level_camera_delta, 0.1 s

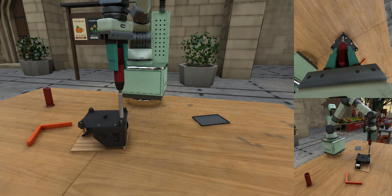R -86 60 479, 1 100 0, -54 0 -84, 30. Camera 353, 0 32 95, 100 0 0

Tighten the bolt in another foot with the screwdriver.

R499501498500500500470
